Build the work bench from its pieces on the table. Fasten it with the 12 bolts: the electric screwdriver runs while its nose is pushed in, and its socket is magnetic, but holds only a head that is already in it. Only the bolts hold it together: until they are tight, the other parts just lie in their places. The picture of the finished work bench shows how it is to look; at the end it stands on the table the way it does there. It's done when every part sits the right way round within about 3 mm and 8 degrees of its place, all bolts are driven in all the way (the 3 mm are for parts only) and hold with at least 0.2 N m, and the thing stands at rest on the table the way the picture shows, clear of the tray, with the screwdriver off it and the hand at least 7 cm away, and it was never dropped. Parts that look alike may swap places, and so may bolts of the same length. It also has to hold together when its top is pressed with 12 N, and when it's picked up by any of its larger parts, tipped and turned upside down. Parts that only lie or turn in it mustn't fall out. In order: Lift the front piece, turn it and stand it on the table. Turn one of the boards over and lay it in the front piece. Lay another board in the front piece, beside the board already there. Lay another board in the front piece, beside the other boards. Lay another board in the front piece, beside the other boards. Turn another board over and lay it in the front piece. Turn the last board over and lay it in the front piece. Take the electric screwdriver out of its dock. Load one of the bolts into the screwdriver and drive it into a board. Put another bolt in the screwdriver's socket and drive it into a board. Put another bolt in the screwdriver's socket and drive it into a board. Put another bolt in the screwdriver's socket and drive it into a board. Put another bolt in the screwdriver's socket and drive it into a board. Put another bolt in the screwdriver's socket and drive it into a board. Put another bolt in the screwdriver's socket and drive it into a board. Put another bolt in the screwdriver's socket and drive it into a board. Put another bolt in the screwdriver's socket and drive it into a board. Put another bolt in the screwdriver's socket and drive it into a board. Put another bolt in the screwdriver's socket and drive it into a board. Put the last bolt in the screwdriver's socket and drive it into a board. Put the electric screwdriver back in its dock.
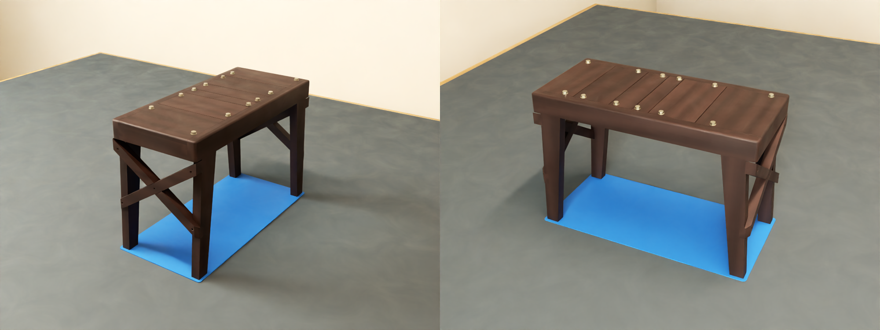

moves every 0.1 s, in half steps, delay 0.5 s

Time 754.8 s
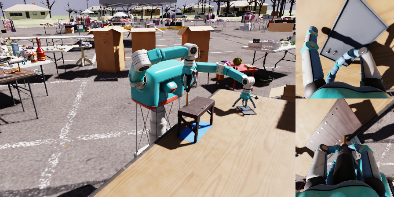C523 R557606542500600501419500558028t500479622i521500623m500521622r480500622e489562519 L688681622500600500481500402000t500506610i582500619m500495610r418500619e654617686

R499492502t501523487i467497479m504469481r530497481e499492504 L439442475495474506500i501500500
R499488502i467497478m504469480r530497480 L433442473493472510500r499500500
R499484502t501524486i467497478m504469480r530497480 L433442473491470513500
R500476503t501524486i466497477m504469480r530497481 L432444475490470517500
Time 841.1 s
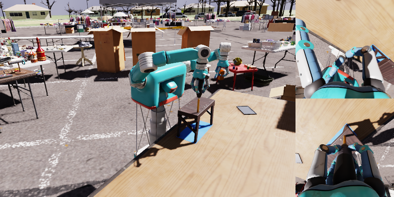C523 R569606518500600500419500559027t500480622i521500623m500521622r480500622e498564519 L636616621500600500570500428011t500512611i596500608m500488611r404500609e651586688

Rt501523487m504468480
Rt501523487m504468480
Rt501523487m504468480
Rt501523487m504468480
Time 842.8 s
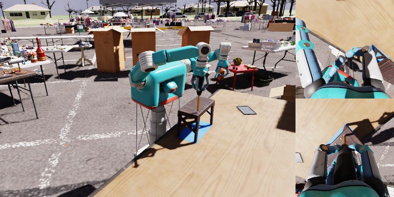C523 R569601518499600500419499559028t500480622i521500623m500521622r480500622e498563520 L636616621500600500570500428011t500512611i596500608m500488611r404500609e651586688

Rm504468479
Rm504468479
Rt501523487m504468479
Rt501523487m504468479
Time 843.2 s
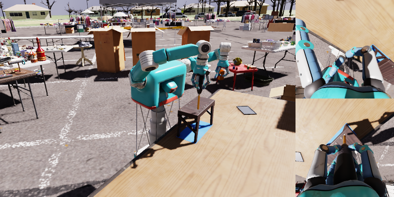C523 R569599518499600500419499559028t500480622i521500623m500521622r480500622e499563521 L636616621500600500570500428011t500512611i596500608m500488611r404500609e651586688

Rt501523487m504468479
Rt501523487m504468479
Rt501523487m504468479
Rt501523487m504468479
Rt501523487m504468479
Rt501523487m504468479
Rt501523487m504468479
Rt501523487m504468479
Rt501523487m504468479
Rt501523487m504468479
Rt501523487m504468479
Rt501523487m504468479
Rt501523487m504468479
Rt501523487m504468479
Rt501523487m504468479
Rt501523487m504468479
Rt501523487m504468479
Rt501523487m504468479
Rt501523487m504468479
Rt501523487m504468479
Rt501523487m504468479
Rt501523487m504468479
Rt501523487m504468479
Rt501523487m504468479
Rt501523487m504468479
Rt501523487m504468479
Rt501523487m504468479
Rt501523487m504468479
Rt501523487m504468479
Rt501523487m504468479
Rt501523487m504468479
Rt501523487m504468479
Rt501523487m504468479
Rt501523487m504468479
Rt501523487m504468479
Rt501523487m504468479
Rt501523487m504468479
Rt501523487m504468479
Rt501523487m504468479
Rt501523487m504468479
Rt501523487m504468479
Rt501523487m504468479
R498494503t501523487m504468479
R497494510t501523487m504468479
R497492518t501523487m504468479
R496490529t501523487m504468479
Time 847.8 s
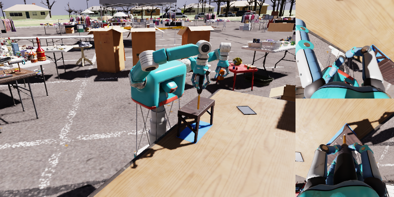C523 R569600517499600500419499559028t500480622i521500623m500521622r480500622e499563521 L636617621500600500570500428011t500512611i596500608m500488611r404500609e651586688

R495488544t501523487m504468479
R494486560t501523487m504468479
R493486574t501523487m504468479e495476514
R493484581t501523487m504468479
R493482584t501523487m504468479
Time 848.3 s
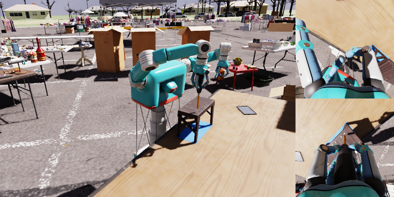C523 R569599521499600500419499559028t500480622i521500623m500521622r480500622e498562521 L636616621500600500570500428011t500512611i596500608m500488611r404500609e651586688

R492488579t501523487m504468479
R494492570t501523487m504468479
R494498555t501523487m504468479
R495502544t501523487m504468479
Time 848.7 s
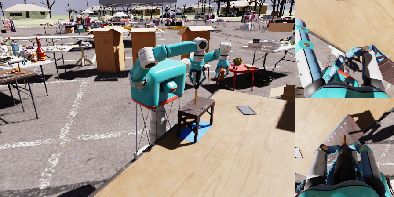C523 R567597535499600499419500559028t500480622i521500623m500521622r480500622e497557524 L636616621500600500570500428011t500512611i596500608m500488611r404500609e651586688

R497508528t501523487m504468479
R497510515t501523487m504468479
R498508506t501523487m504468479
R499502502t501523487m504468479
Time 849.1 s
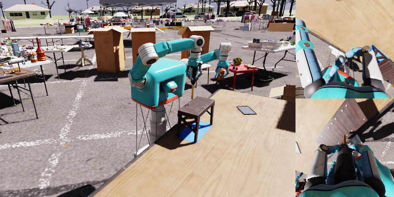C523 R566596550499600499419500559028t500480622i521500623m500521622r480500622e499554527 L636617621500600500570500428011t500512611i596500608m500488611r404500609e651586688

R499498502t501523487m504468479
Rt501523487m504468479
Rt501523487m504468479
Rt501523487m504468479
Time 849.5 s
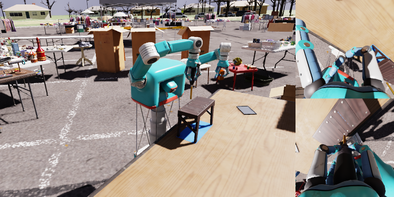C523 R566599554499600500419499559028t500480622i521500623m500521622r480500622e500554527 L636617621500600500570500428011t500512611i596500608m500488611r404500609e651586688

Rt501523487m504468479
Rt501523487m504468479
Rt501523487m504468479
Rt501523487m504468479
Rt501523487m504468479
Rt501523487m504468479
Rt501523487m504468479
R499496502t501523487m504468479
R497500500t501523487m504468479
R498506499t501523487m504468479
R498510496t501523487m504468479
R500510497t501523487m504468479
R500508497t501523487m504468479
R500506500t501523487m504468479
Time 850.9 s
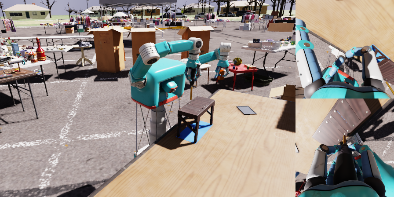C523 R566600554499600500419499559028t500480622i521500623m500521622r480500622e500555527 L636617621500600500570500428011t500512611i596500608m500488611r404500609e651586688

R499504502t501523487m504468479
R499502502t501523487m504468479
R499500502t501523487m504468479
R499500502t501523487m504468479
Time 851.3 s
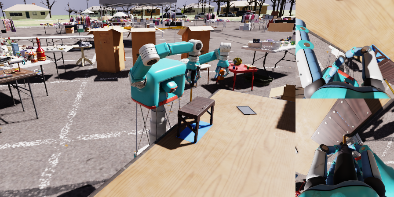C523 R566603553499600500419499559028t500480622i521500623m500521622r480500622e500556526 L636617621500600500570500428011t500512611i596500608m500488611r404500609e651586688

Rt501523487m504468479
R499500502t501523487m504468479
R497502500t501523487m504468479
Rt501523487m504468479
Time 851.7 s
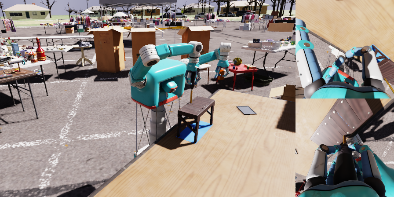C523 R566605553499600500419499559028t500480622i521500623m500521622r480500622e500556525 L636617621500600500570500428011t500512611i596500608m500488611r404500609e651586688

R497502500t501523487m504468479
Rt501523487m504468479
R499504502t501523487m504468479
Rt501523487m504468479
R499504502t501523487m504468479
Rt501523487m504468479
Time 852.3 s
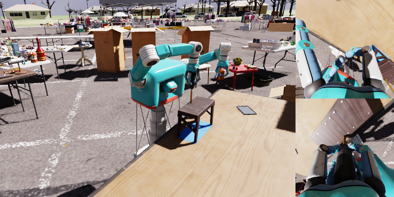C523 R566605553499600500419500559028t500480622i521500623m500521622r480500622e499557525 L636617621500600500570500428011t500512611i596500608m500488611r404500609e651586688

R500504500t501523487m504468479
Rt501523487m504468479
Rt501523487m504468479
Rt501523487m504468479
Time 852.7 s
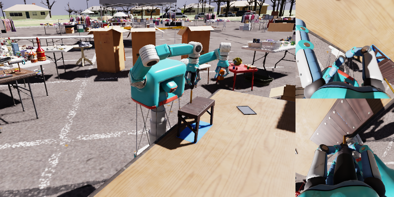C523 R566606553499600500419500558028t500480622i521500623m500521622r480500622e499557525 L636617621500600500570500428011t500512611i596500608m500488611r404500609e651586688

Rt501523487m504468479
Rt501523487m504468479
Rt501523487m504468479
Rt501523487m504468479
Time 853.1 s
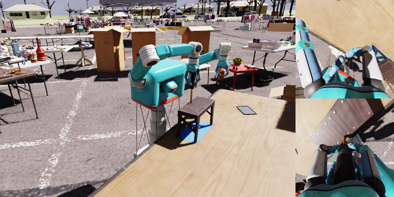C523 R566606553499600500419500559028t500480622i521500623m500521622r480500622e500557525 L636617621500600500570500428011t500512611i596500608m500488611r404500609e651586688

Rt501523487m504468479
Rt501523487m504468479
Rt501523487m504468479
Rt501523487m504468479
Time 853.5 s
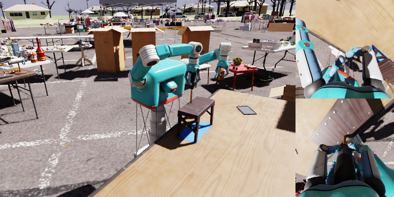C523 R566606553499600500419500559028t500480622i521500623m500521622r480500622e500557525 L636617621500600500570500428011t500512611i596500608m500488611r404500609e651586688

Rt501523487m504468479
R499500502t501523487m504468479
R499498502t501523487m504468479
R499492502t501523487m504468479
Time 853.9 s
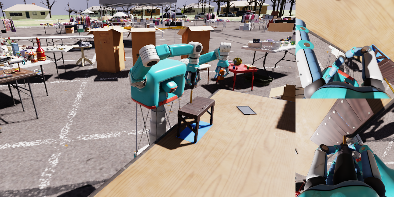C523 R566606553499600500419500559028t500480622i521500623m500521622r480500622e500557525 L636617621500600500570500428011t500512611i596500608m500488611r404500609e651586688

R499488502t501523487m504468479
R499482502t501523487m504468479
R499476502t501523487m504468479e496490509
R499474502t501523487m504468479
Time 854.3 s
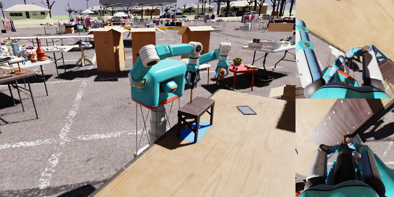C523 R566605553499600500419500559028t500480622i521500623m500521622r480500622e500557525 L636617621500600500570500428011t500512611i596500608m500488611r404500609e651586688

R499476502t501523487m504468479
R499478502t501523487m504468479
R498482503t501523487m504468479
Rt501523487m504468479
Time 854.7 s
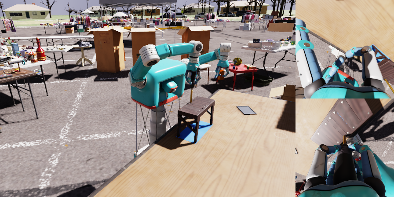C523 R566603553499600500419499559028t500480622i521500623m500521622r480500622e499556526 L636617621500600500570500428011t500512611i596500608m500488611r404500609e651586688

R499492502t501523487m504468479
Rt501523487m504468479
Rt501523487m504468480
Rt501523487m504468480
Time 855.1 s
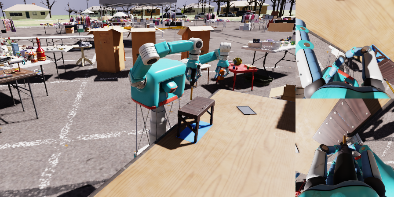C523 R566599553499600500419499559028t500480622i521500623m500521622r480500622e499554527 L636616621500600500570500428011t500512611i596500608m500488611r404500609e651586688

Rt501523487m504468479
Rt501523487m504468479
Rt501523487m504468479
Rt501523487m504468479
Rt501523487m504468479
Rt501523487m504468479
Rt501523487m504468480
Rt501523487m504468480
Rt501523487m504468479
Rt501523487m504468479
Rt501523487m504468479
Rt501523487m504468480
Rt501523487m504468480
Rt501523487m504468479
Rt501523487m504468479
Rt501523487m504468479
Rt501523487m504468480
Rt501523487m504468480
Rt501523487m504468480
Rt501523487m504468479
Rt501523487m504468479
Rt501523487m504468480
Rt501523487m504468480
Rt501523487m504468480
Rt501523487m504468479
Rt501523487m504468479
Rt501523487m504468480
Rt501523487m504468480
Rt501523487m504468480
Rt501523487m504468479
Rt501523487m504468479
Rt501523487m504468480
Rt501523487m504468480
Rt501523487m504468480
Rt501523487m504468479
Rt501523487m504468479
Rt501523487m504468480
Rt501523487m504468480
Rt501523487m504468480
Rt501523487m504468479
Rt501523487m504468479
Rt501523487m504468480
Rt501523487m504468480
Rt501523487m504468480
Rt501523487m504468480
Rt501523487m504468479
Rt501523487m504468479
Rt501523487m504468480
Rt501523487m504468480
Rt501523487m504468480
Rt501523487m504468480
Rt501523487m504468479
Rt501523487m504468479
Rt501523487m504468480
Rt501523487m504468480
Rt501523487m504468480
Rt501523487m504468480
Rt501523487m504468480
Rt501523487m504468480
Rt501523487m504468480
Rt501523487m504468480
Rt501523487m504468480
Rt501523487m504468480
Rt501523487m504468480
Rt501523487m504468480
Rt501523487m504468480
Rt501523487m504468480
Rt501523487m504468480
Rt501523487m504468480
Rt501523487m504468480
Rt501523487m504468480
Rt501523487m504468480
Rt501523487m504468480
Rt501523487m504468480
Rt501523487m504468480
Rt501523487m504468480
Rt501523487m504468480
Rt501523487m504468480
Rt501523487m504468480
Rt501523487m504468480
Rt501523487m504468480
Rt501523487m504468480
Rt501523487m504468480
Rt501523487m504468480
Rt501523487m504468480
Rt501523487m504468480
Rt501523487m504468480
Rt501523487m504468480
Rt501523487m504468480
Rt501523487m504468480
Rt501523487m504468480
Rt501523487m504468480
Rt501523487m504468480
Rt501523487m504468480
Rt501523487m504468480
Rt501523487m504468480
Rt501523487m504468480
Rt501523487m504468480
Rt501523487m504468480
Rt501523487m504468480
Rt501523487m504468480
Rt501523487m504468480
Rt501523487m504468480
Rt501523487m504468480
Rt501523487m504468480
Rt501523487m504468480
Rt501523487m504468480
Rt501523487m504468480
Rt501523487m504468480
Rt501523487m504468480
Rt501523487m504468480
Rt501523487m504468480
Rt501523487m504468480
Rt501523487m504468480
Rt501523487m504468480
Rt501523487m504468480
Rt501523487m504468480
Rt501523487m504468480
Rt501523487m504468480
Rt501523487m504468480
Rt501523487m504468480
Rt501523487m504468480
Rt501523487m504468480
Rt501523487m504468480
Rt501523487m504468480
Rt501523487m504468480
Rt501523487m504468480
R494494498t501523487m504468480
R488492493t501523487m504468480
R479490485t501523487m504468480
R470488476t501523487m504468480
R459484465t501523487m504468480
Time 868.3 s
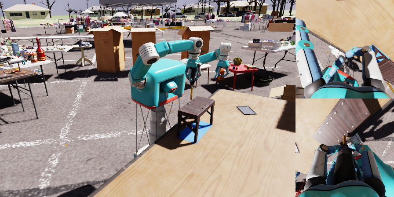C523 R566599553499600500419499559028t500480622i521500623m500521622r480500622e499554527 L636617621500600500570500428011t500512611i596500608m500488611r404500609e651586688

R449482455t501523487m504468480
R442482450501500498500t501523487m504468480
R439482448t501523487m504468480
R440480446t501523487m504468480e437508489
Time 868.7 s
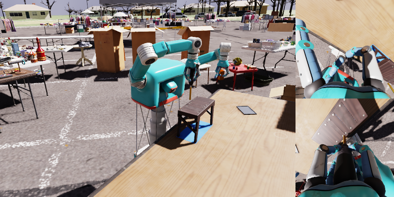C523 R562598549499600500419499559028t500480622i521500623m500521622r480500622e495555525 L636617621499600500570500428011t500512611i596500608m500488611r404500609e651586688

R440480446t501523487m504468480
R440480449t501523487m504468480
R444482452t501523487m504468480
R452484458t501523487m504468480
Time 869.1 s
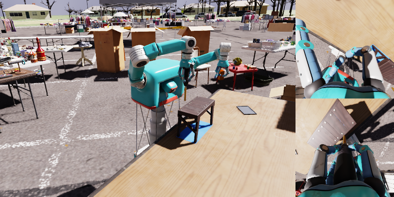C523 R550595538500600500419500559028t500480622i521500623m500521622r480500622e482558521 L636617621499600500570500428011t500512611i596500608m500488611r404500609e651586688

R462486467t501523487m504468480
R472488477t501523487m504468480
R482490487t501523487m504468480
R490492493t501523487m504468480
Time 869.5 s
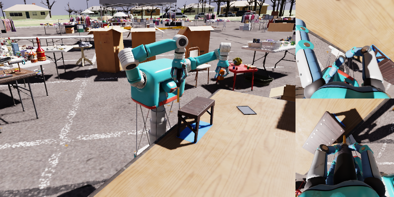C523 R538592527500600500419500559028t500480622i521500623m500521622r480500622e469560519 L636617621500600500570500428011t500512611i596500608m500488611r404500609e651586688

Rt501523487m504468480
Rt501523487m504468480
Rt501523487m504468480
Rt501523487m504468480
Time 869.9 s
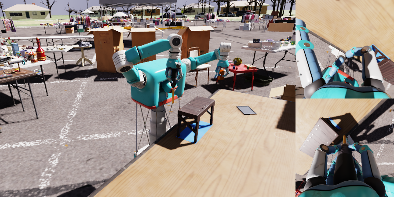C523 R532591521500600501419500559028t500480622i521500623m500521622r480500622e464562518 L636617621500600500570500428011t500512611i596500608m500488611r404500609e651586688

Rt501523487m504468480 B499500501
R502494504t501523487m504468480 L501496506 B497500506
R509494504500496500500t501523487m504468480 L499496514500498500500 B494500514
R520494507500494500500t501523487m504468480 L501496526500494500500 B490500523
R526494509500494500500t501523487m504468480 L501496533498492499500 B486500531
R529494511500494500500t501523487m504468480 L501496536498492499500 B482501539
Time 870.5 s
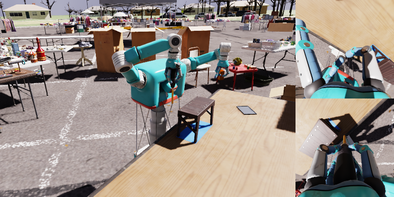C523 R532591520500600500419500559028t500480622i521500623m500521622r480500622e463562518 L636617621500600500570500428011t500512611i596500608m500488611r404500609e651586689

R531496512500492500500t501523487m504468480e528490506 L502498534500494500500 B478502546
R529496514498492499500t501523487m504468480 L502498534500494500500 B475503555
R533494516498492499500t501523487m505468480 L501496540500492500500 B473503567
R537494520500492500500t501523487m505468480 L500496547500490500500 B470504579
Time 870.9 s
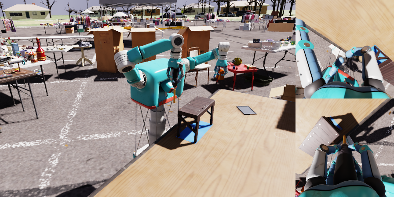C523 R537591524499600501415499553028t500480622i521500623m500521622r480500622e471562518 L634616631499600500575501433011t500512611i596500608m500488611r404500609e643586703

R542496523500490500500t501523487m505468480 L498498550500490500500 B467504590
R538496525500490500500t501523487m505468480 L495496548500490500500 B465505598
R528494526500492500500t501523487m505468480 L492496541500492500500 B464506602
R522496521500494500500t501523487m505468480 L495498531500494500500 B462508605
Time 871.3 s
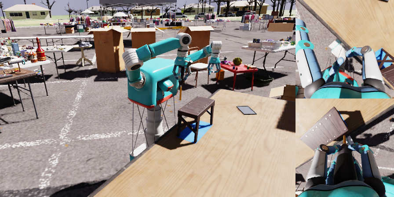C523 R547591535500600500408499539028t500480622i521500623m500521622r480500622e482560522 L626616656500600500584500446011t500512611i596500608m500488611r404500609e623585730

R516494519501496498500t501523487m505468480 L492496524500496500500 B461509609
R510494517501496498500t501523487m505468480 L492496521500496500500 B461510611
R507494515t501523487m505468480 L495496516 B461512611
R505496511t501523487m505468480 L499496512 B461514612
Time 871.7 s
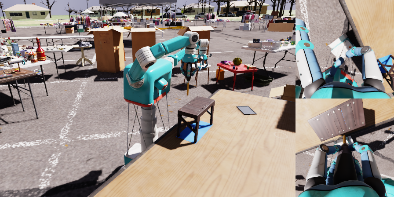C523 R562591557499600500401499514028t500480622i521500623m500521622r480500622e502559529 L607616695500600500595500469011t500512611i597500608m500488611r404500609e583584765

R502496511t501523487m505468480 L497496510 B462515612
R499496509t501523487m505468480 L497498508 B463517611
Rt501523487m505468480 L499498504 B465519609
Rt501523487m505468479 L503498502 B466520607
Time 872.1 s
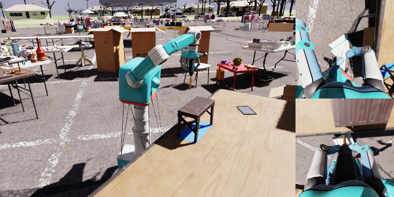C523 R569591584499600501401499487027t500480622i521500623m500521622r480500622e517559541 L575616729500600499600500496011t500512611i597500608m500488611r404500609e531583789

R497496498t501523487m505468479 L504496501 B467521604
R494494495500502500500t501523487m505468479 L507496498500502500500 B468523599
R493494493t501523487m505468480 L510496497500504500500 B470525595
R495496489500504500500t501523487i466500477m505468480 L512498497502504501500 B472526589
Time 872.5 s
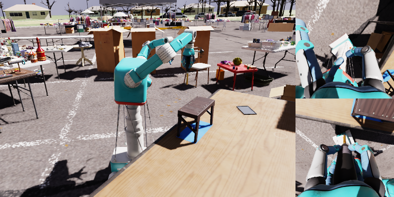C523 R567591610499600500407499464027t500480622i521500623m500520622r480500622e527558555 L538616751500600499598500520011t500512611i597500608m500488611r404500609e480583798

R495496486500506500500t501523487m505468480 L516498495502504501500 B474527584
R495496484500506500500t501523487m505468480 L517496493500506500500 B477529577
R494496481500504500500t501523487m505468480 L519496494500506500500e520498500 B480530571
R496496478500506500500t501523487m505468480e491496479 L522498494500506500500 B483531563
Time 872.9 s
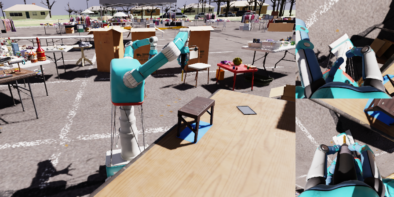C523 R560591629499600500416499446027t500480622i521500623m500520622r480500622e534558567 L504616762500600499592500539011t500512611i597500608m500488611r404500609e439583796

R496494475500506500500t501523487m505468480 L523496492500506500500 B486532556
R495494476500506500500t501523487m505468480 L524498490500506500500 B489534548
R495498476500506500500t501523487m505468480 L524498490500506500500 B492534540
R496496472500508500500t501523487m505468480 L529496491500508500500 B493535528
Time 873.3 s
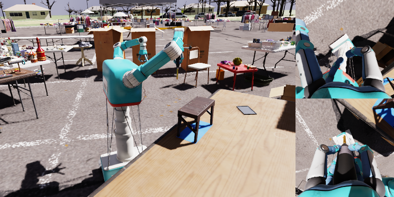C523 R553591640499600500423499436027t500480622i521500623m500520622r480500622e537559573 L481616765500600500587500550011t500512611i597500608m500488611r404500609e415584790

R498494466500510500500t501523487m505468480 L536496491500510500500e544512507 B487536515
R494494461500510500500t501523487m505468480 L535496486501510498500 B478536511
R487492471t501523487m505468480 L513494485 B476535520
R491492496t501523487m505468480 L495496496
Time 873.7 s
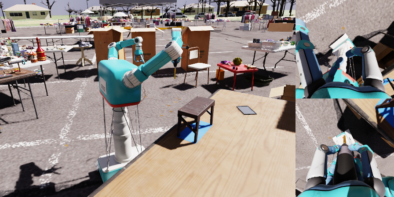C523 R550591642499600500426499433027t500480622i521500623m500520622r480500622e539558574 L473617765500600500585501553011t500512611i597500608m500488611r404500609e407584787

Rt501523487m505468480 L499502504 B494534521
R509502504t501523487m505468479 L512504507 B497533503
R498494462500506500500t501523487m505468480 L531496481500506500500 B497533487
R490492443501512498500t501523487m505468480 L540490469500512500500 B497533479
